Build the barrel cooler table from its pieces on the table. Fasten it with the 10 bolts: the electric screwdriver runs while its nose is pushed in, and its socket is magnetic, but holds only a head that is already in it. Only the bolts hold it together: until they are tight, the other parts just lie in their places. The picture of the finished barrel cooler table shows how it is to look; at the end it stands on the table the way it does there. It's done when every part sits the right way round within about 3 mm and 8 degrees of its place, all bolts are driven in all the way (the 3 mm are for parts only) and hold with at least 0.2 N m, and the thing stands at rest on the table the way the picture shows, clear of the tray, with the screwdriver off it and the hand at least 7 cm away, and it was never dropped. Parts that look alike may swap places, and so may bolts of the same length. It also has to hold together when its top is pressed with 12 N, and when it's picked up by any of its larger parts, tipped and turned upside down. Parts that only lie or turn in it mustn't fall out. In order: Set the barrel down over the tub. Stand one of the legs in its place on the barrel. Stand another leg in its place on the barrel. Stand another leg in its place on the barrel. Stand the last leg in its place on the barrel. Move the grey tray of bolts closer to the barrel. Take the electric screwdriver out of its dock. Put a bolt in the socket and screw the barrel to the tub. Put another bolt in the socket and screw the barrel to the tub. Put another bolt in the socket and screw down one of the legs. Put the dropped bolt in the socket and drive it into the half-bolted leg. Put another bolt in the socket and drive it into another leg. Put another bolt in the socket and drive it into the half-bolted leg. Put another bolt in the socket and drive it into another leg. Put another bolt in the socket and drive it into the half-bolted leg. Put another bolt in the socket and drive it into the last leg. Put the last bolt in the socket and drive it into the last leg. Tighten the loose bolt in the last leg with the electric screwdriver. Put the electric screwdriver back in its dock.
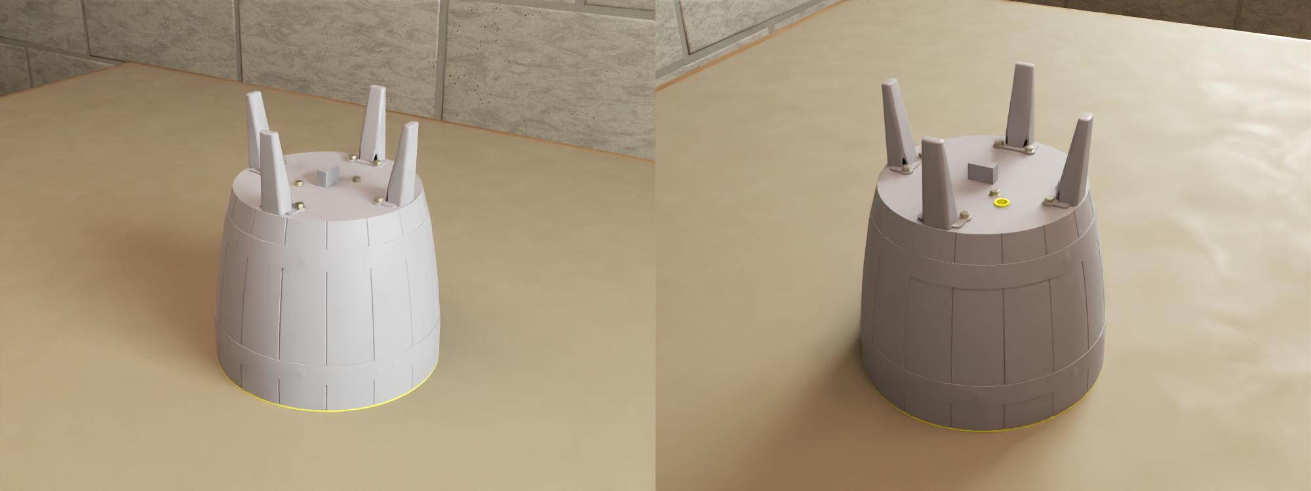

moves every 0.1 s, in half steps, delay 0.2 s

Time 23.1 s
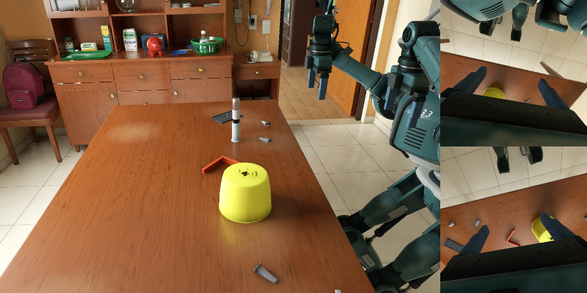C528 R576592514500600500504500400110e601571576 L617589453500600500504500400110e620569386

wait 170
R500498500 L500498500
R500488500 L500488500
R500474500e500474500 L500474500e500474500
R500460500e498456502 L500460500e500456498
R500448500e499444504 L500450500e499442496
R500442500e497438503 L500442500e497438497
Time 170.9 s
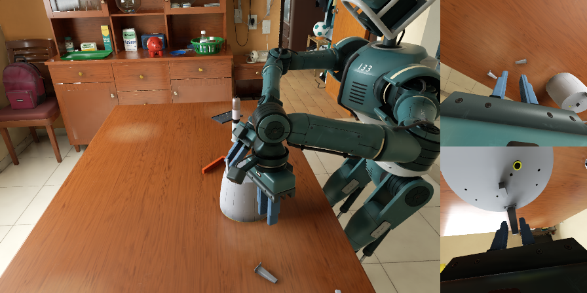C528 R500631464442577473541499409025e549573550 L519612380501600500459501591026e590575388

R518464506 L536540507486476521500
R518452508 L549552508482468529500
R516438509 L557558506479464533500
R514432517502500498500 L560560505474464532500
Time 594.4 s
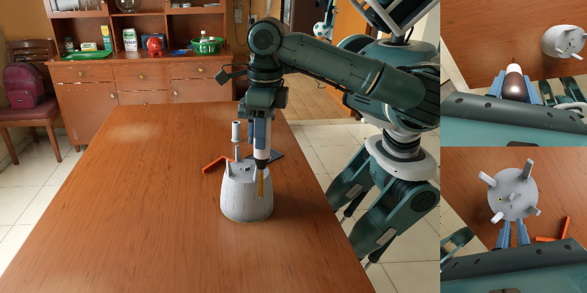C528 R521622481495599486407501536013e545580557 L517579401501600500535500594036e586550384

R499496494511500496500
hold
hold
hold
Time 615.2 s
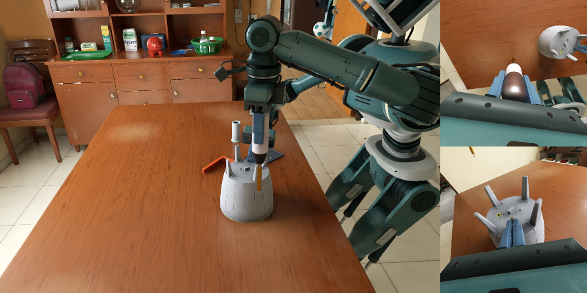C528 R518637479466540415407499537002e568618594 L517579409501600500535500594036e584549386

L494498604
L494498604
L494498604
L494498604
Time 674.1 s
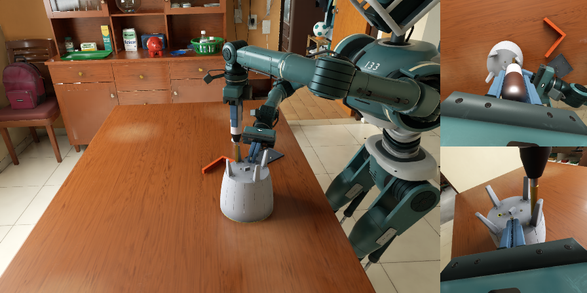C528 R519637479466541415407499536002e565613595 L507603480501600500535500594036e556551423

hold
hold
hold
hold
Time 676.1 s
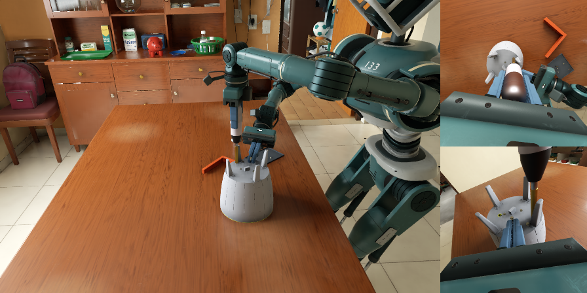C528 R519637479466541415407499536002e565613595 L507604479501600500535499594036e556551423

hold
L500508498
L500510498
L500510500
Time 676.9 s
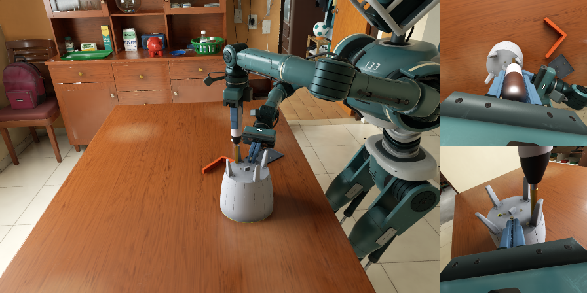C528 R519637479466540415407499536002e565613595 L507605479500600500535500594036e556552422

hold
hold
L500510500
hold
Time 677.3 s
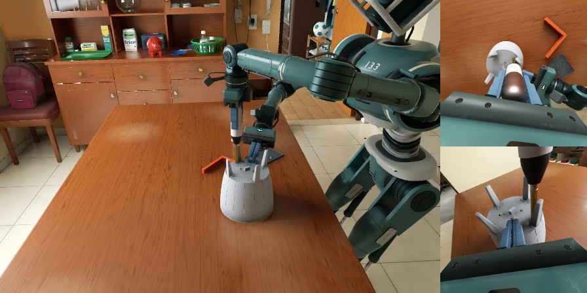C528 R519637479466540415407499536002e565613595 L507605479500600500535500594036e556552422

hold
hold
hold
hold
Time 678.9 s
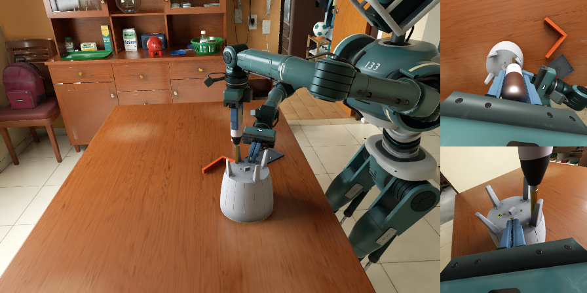C528 R519637479466541415407499536002e565613595 L507605479500600500535500594036e556552422

L500500500
L500500500
hold
hold
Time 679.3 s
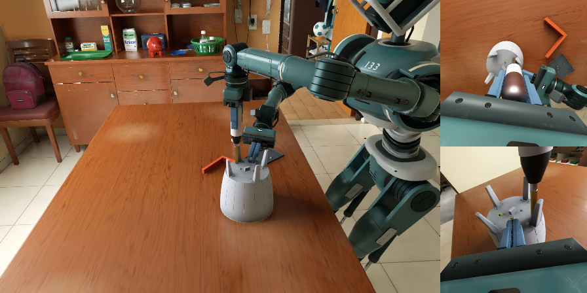C528 R519637479466540415407499536002e565613595 L507605479500600500535500594036e556551423

hold
hold
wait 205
L500496498
L500490498
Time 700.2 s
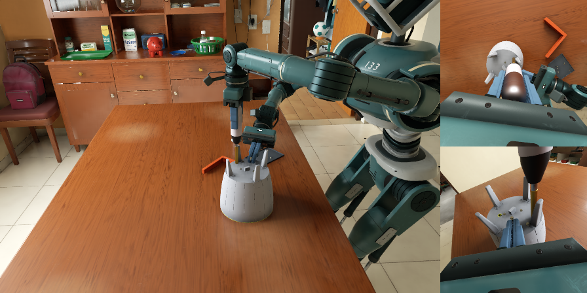C528 R519637479466541415407499536002e565613595 L507605479500600500535500594036e556551422

L500476498
L500458498
L510456500
L526462496
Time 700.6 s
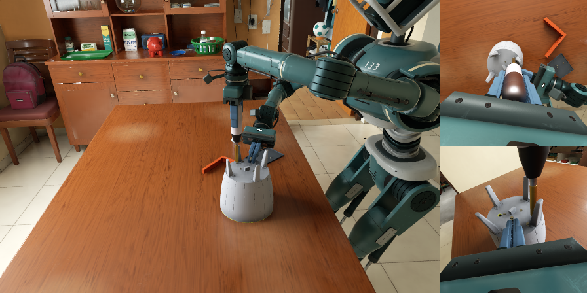C528 R519637479467541415407499536002e565613595 L507602479501600500535499594036e556551422

L540476496
L548490496
L542504497
L526510498
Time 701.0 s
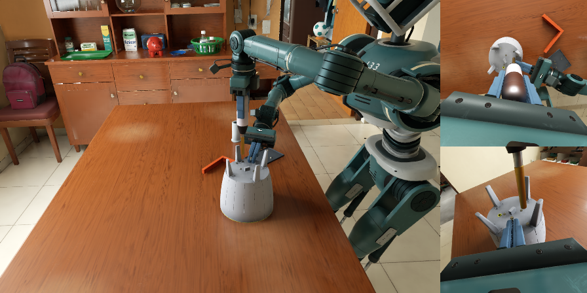C528 R519637479466541415407499536002e565613595 L515595478500600500535500594036e559547418

L512510499
L504510499
L500506500
L500504500
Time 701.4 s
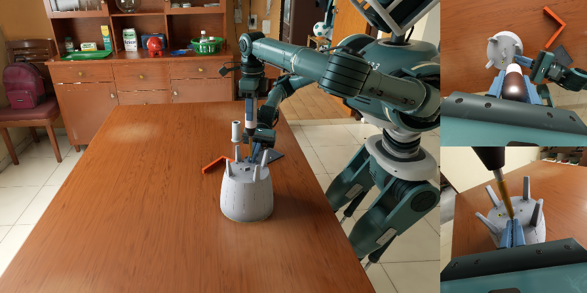C528 R519637479466541415407499536002e565613595 L519597478501600500535500594036e560547416

L500502500
hold
hold
hold
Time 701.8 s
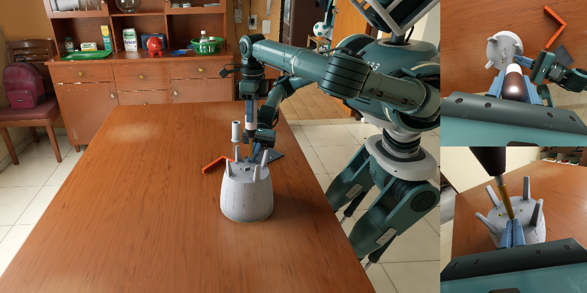C528 R519637479466541415407499536002e565613595 L519599478501600500535499594036e560548416

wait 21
L500500500
L500502500500498500500
L498502500500478500500
L498502500500456500500
L498500502500442500500
L500498502498440500500
L500498502498440500500e505484505
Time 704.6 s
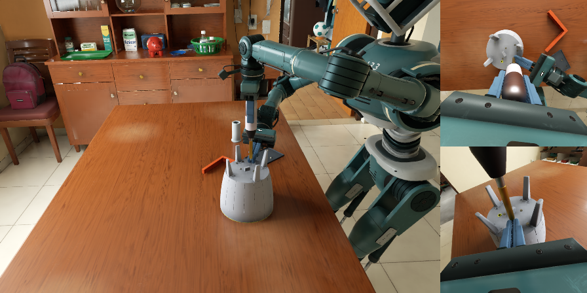C528 R519637479466541415407499536002e565613595 L519599478501600500520499598036e560547416

L498498500500440500500
L498498500500442500500
L500498500500442500500
L500498502498440500500
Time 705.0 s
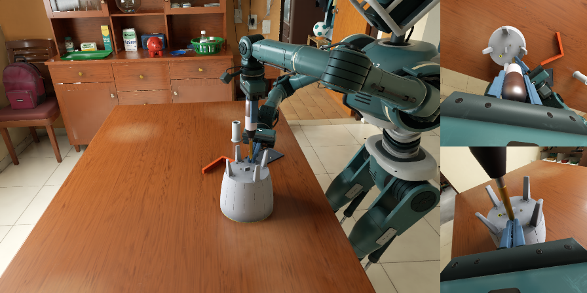C528 R519637479466540415407499536002e565613595 L519599478501600500476500597036e561545416

L500498502498440500500
L498498502500440500500
L498498500500442500500
L498498500500462500500
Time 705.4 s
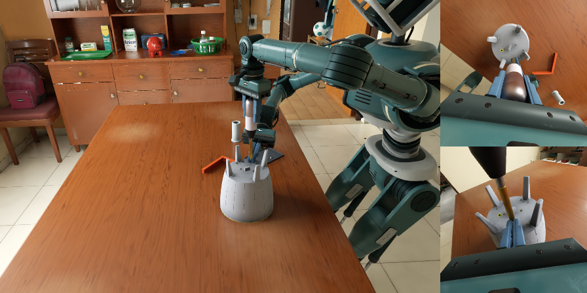C528 R519637479467541415407499536002e565613595 L519599479501600500438501578036e561543417

hold
hold
hold
hold
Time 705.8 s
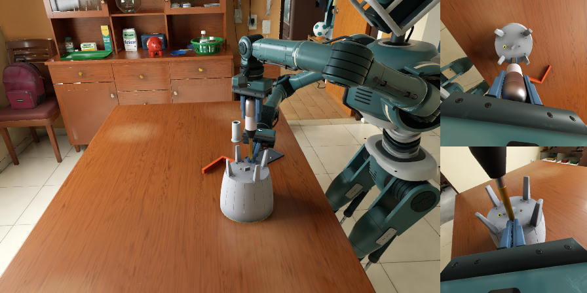C528 R519637479466541415407499536002e565613595 L519599479501600500419501558036e562542418

L500498500
hold
hold
L500498500500498500500
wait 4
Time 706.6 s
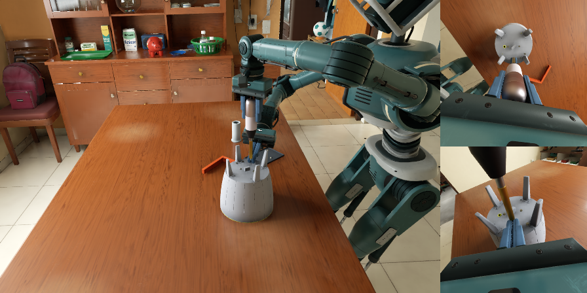C528 R519637479466541415407499536002e565613595 L519599479501600500418500558036e562542417

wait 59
R500510500503500497515
R500510500503500497511
hold
hold
hold
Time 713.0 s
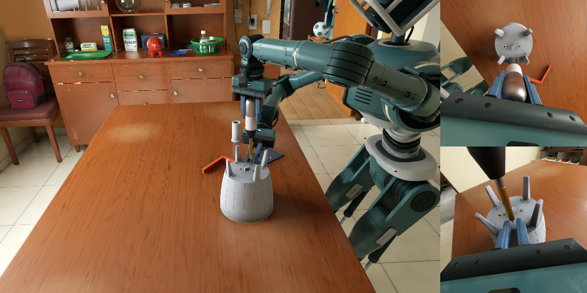C528 R519637478467541415407500536013e565613595 L519599479501600500418501558036e562542417

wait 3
R501508504 L498496500
R501500506 L498494500
R503494512 L500492500500504500500
R510486527e505482525 L500490500500516500500e502492502
R517480541 L500490500500532500500
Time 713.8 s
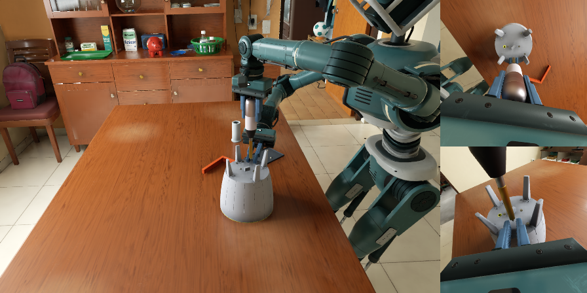C528 R519637479467541415407500536013e565613595 L518599479501600500418501558036e562542418

R522472555 L502494500500546500500
R524468564504496499496 L502496500500556500500
R528482572518486496500 L502498500502560500500
R529504578531476491500 L502498500502556500500
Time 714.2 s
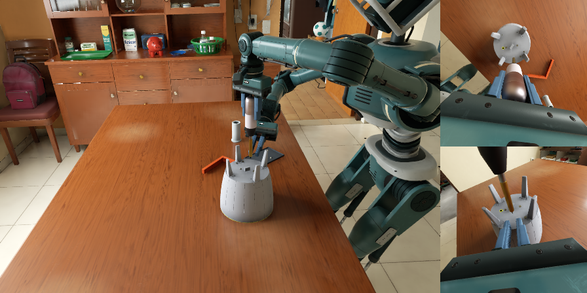C528 R522633487467542416407500536013e568609603 L519597479501600500432501574036e562542418

R529524578541470489505 L503498495500542502500
R530536575547464490500 L509498492500530502500
R530540571550462493500 L516500488500532500500
R524540573548462496500 L521500485500544500500
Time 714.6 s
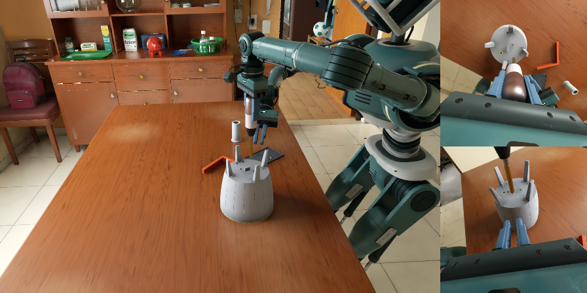C528 R528633503481559422403499523009e570594613 L519597478501600500465500594036e561544416

R520538575549464498500 L525498482500552500500
R520536575551464501500e484468491 L524496480500554500500
R520534575550464506500 L522498481502552498500
R519534578549464510500 L521500483502548500500
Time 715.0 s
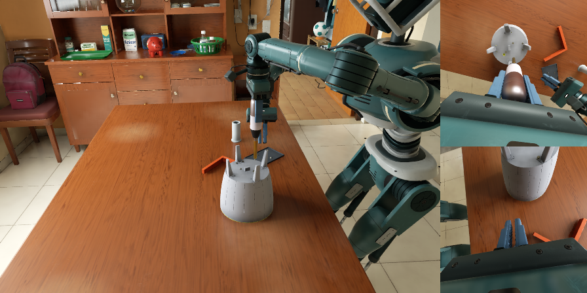C528 R533641518501583444400499496008e569588614 L523598475500600500494500600036e563545412

R519534580550464512500 L517504486500538500500
R515532579548464516500 L514506491500528500500
R513532579547462519500 L507510494500516500500
R511530579545464521500 L502510500
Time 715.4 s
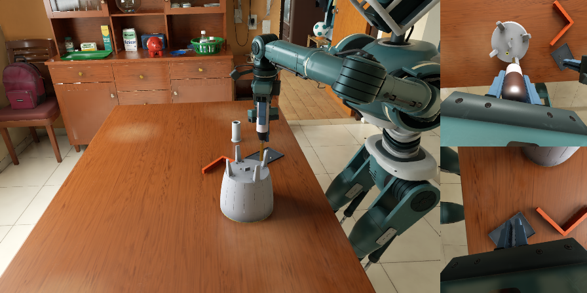C528 R538649536505598482406499467008e567582613 L527598471501600500531500595036e565548406

R511530578544466523500e503488503 L500508502
R510530574540466526500 L500506502
R508530568537466529500 L500506500
R507532560532472524500 L502508498
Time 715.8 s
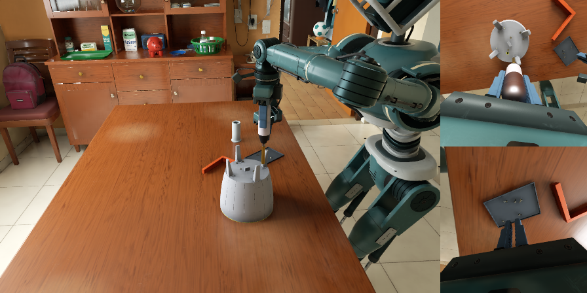C528 R540656552490599513418499443008e568580614 L528600471501600500535500594036e565548406

R504536538520482516500 L500506498
R501538516510492508500 L500504500
R501532504 L500504500
R502520500 L500504500
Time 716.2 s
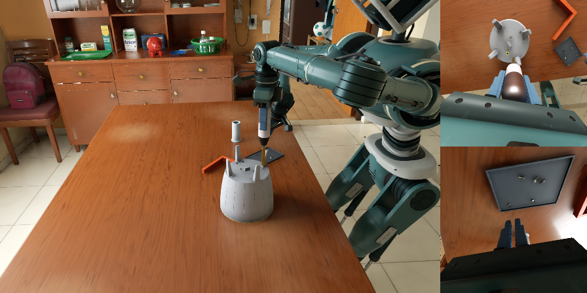C528 R542663563472592528429500430008e569584615 L528602471501600500535499594036e565549405

R502510500500500500500
hold
hold
hold
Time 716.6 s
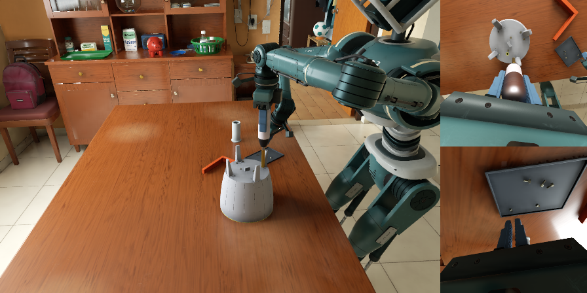C528 R542667563471591529429500429008e569585614 L528603471501600500535499594036e564549405

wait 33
L502498502
L502500502
L500504502
L500506500
L500512500
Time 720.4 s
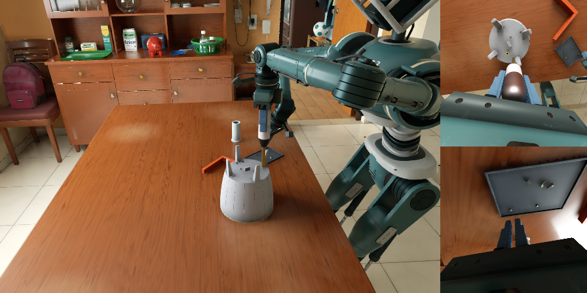C528 R542667563471591529429500429008e568585614 L528603471501600500535499594036e564549405

L498512500
L498510500
L498510498
hold
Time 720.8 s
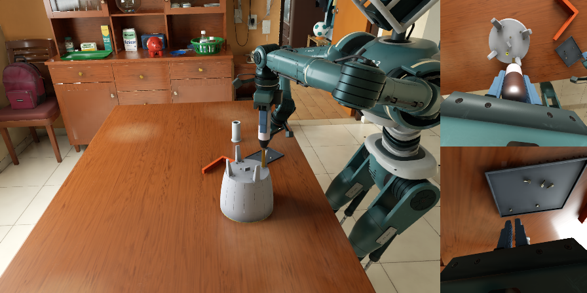C528 R542667563471591529429500429008e568585614 L528604471501600500535500594036e564549405

L499508496
hold
L502508498
L502508500
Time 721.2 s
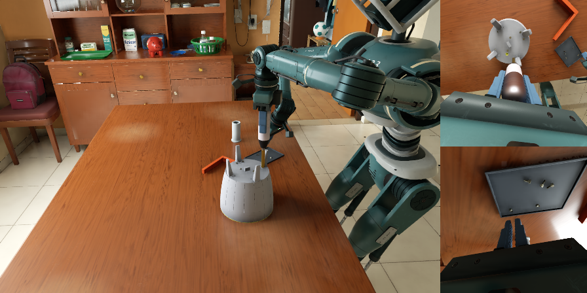C528 R542667563471591529429500429008e568585614 L528604471501600501535499594036e564550405

L500508502
hold
L498508500
L496508499
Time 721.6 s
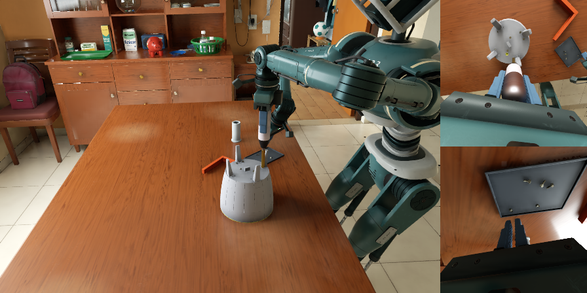C528 R542667563471591529429500429008e568585614 L528604471500600500535499594036e564550405

L498508498
L500508498
L502508498
hold
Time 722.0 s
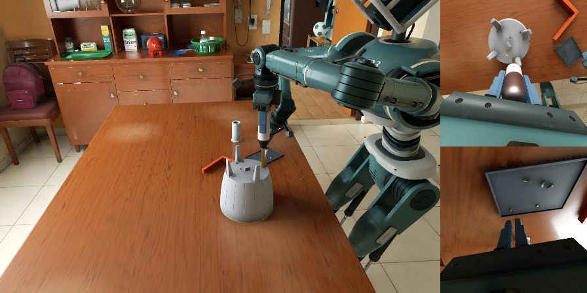C528 R542667563471591529429500429008e568585614 L528605471501600500535499594036e564550406

L500504500
L500502500
L500500500
hold
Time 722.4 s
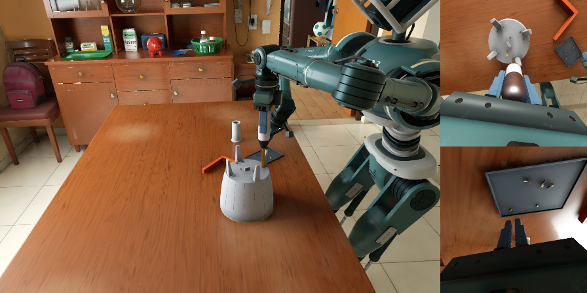C528 R542667563471591529429500429008e568585614 L528604471501600500535499594036e564550405

L500502500
hold
hold
hold
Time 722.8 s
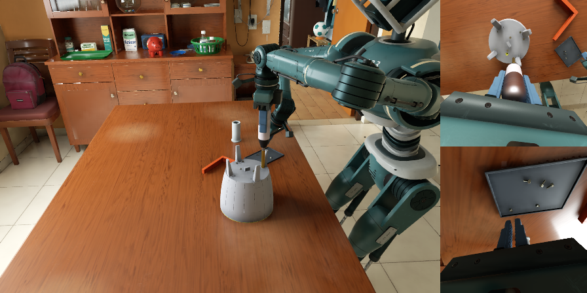C528 R542667563471591529429500429008e568585614 L528604471501600500535499594036e564550405

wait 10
L500506500
L500508500
L500512498
hold
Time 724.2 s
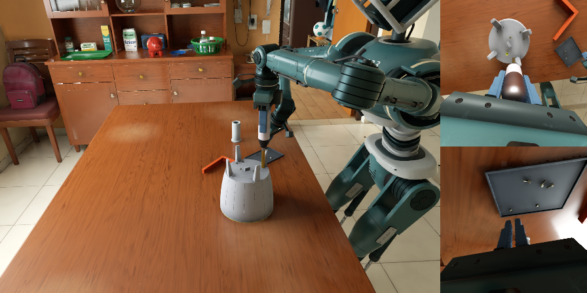C528 R542667563471591529429500429008e568585614 L528604471501600500535500594036e564550405

hold
L500504500
L500498500
L500496500
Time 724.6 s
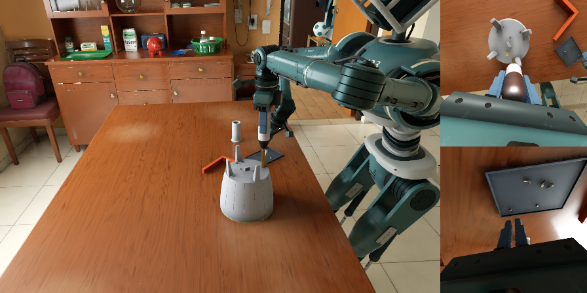C528 R542667563471591529429500429008e568585614 L528605471501600501535499594036e564550405

hold
L500500500
hold
hold
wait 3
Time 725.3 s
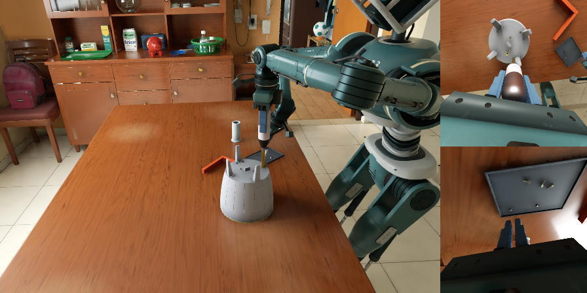C528 R542667563471591529429500429008e568585614 L528604471501600500535499594036e564550405

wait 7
R500508500
R500516500
R500522500
R498524500
R498522500
R500516500
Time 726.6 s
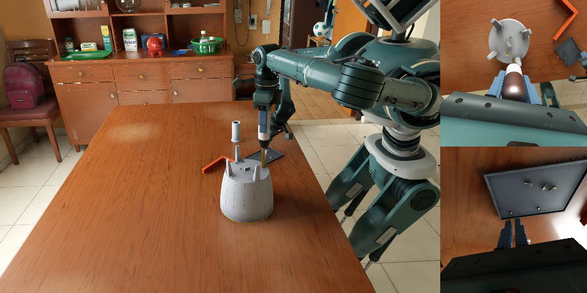C528 R542670563471591529429500429008e568587614 L528604471501600500535499594036e564550405

R502510500
R504508499
hold
hold
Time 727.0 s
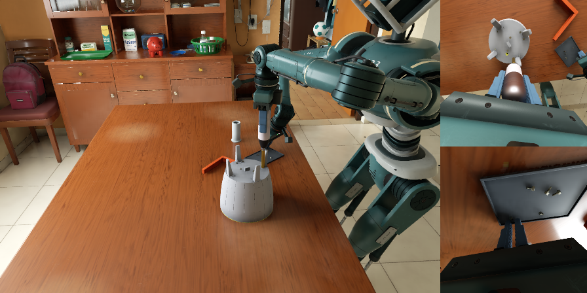C528 R542673563471591529429500429008e568588613 L528604471501600500535499594036e564550405

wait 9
R504504499
R506504499
hold
hold
hold
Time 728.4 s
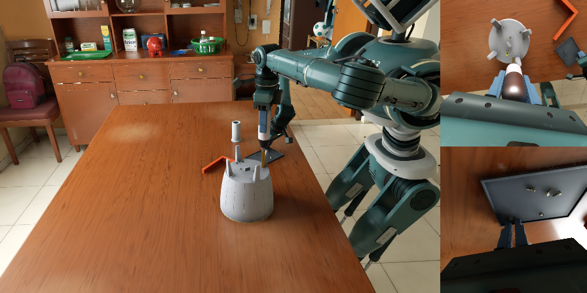C528 R542673563471591529429500429008e568589613 L528604471501600500535499594036e564550405

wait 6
R502504500500500498492
hold
hold
R502504502
hold
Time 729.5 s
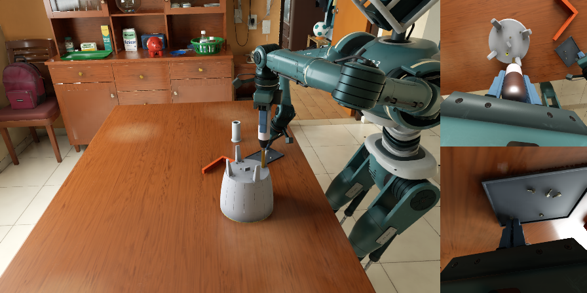C528 R542673562471591529429500429003e568589612 L528604471500600500535499594036e564550405

hold
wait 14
R500504502500500500515
R500504502500500500506
hold
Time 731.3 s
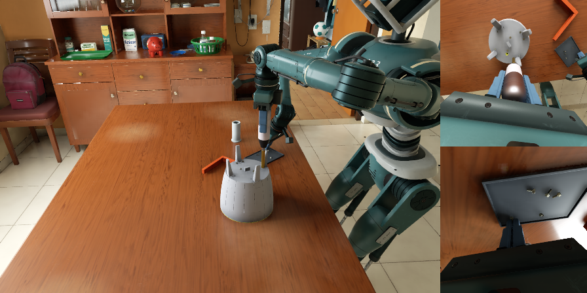C528 R542673562471591529429500429002e568589613 L528604471501600500535499594036e564550405

R500504502
hold
hold
R502504502
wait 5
R502504502500500498495
hold
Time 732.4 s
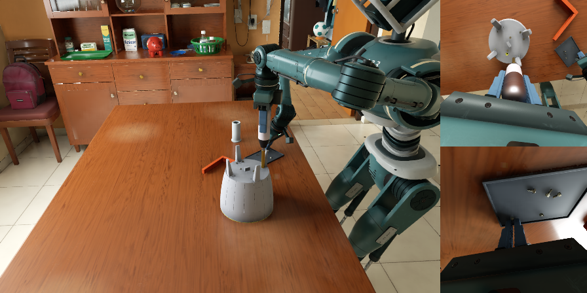C528 R542673563471591529429500429006e568589613 L528604471501600500535499594036e564550405

hold
hold
hold
hold
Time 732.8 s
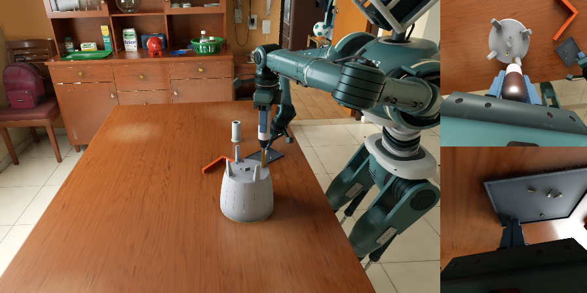C528 R543673563471591529429500429001e568589613 L528604471500600500535499594036e564550405

hold
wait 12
R500504500500500500514
R500504500500500500506
hold
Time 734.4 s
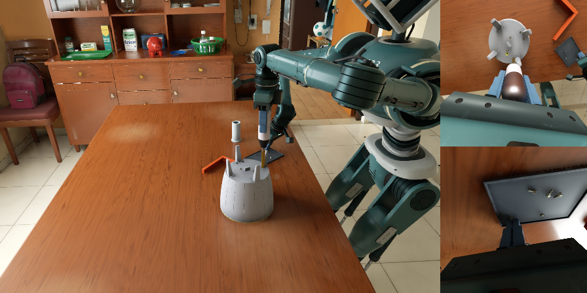C528 R543673563471591529429500429002e568589613 L528604471500600500535499594036e564550405

hold
hold
hold
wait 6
R500504500500500500494
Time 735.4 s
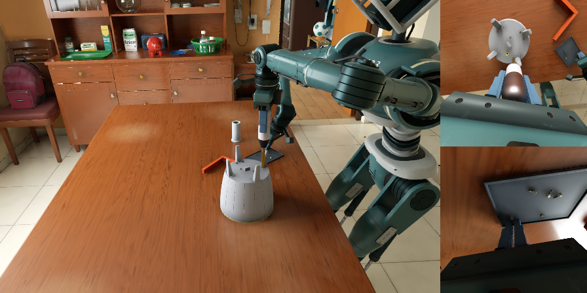C528 R543673563471591529429500429006e568589613 L528604471500600500535499594036e564550405

hold
hold
hold
hold
hold
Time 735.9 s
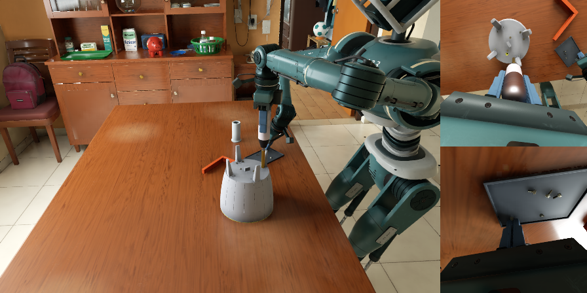C528 R543673562471591529429500429002e568589613 L528604471500600500535499594036e564550405

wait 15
R500494502
R500482502
R496464493495504497500
R498450480492508493500
R493448459483520485500
R489454437473532477500
